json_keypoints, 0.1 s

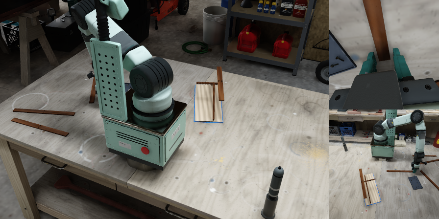R 227 359 16, 0 0 -100, -100 -8 0, 37. Camera -927 -554 1003, 72 37 -58, 45 -89 -1
{"arm": {"points": [226.6, 359.5, 136.3, 255.0, 361.6, 16.3, 198.0, 357.3, 16.4]}}

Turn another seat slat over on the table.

{"arm": {"points": [227.3, 360.9, 133.7, 255.7, 363.1, 13.6, 198.8, 358.7, 13.7]}}
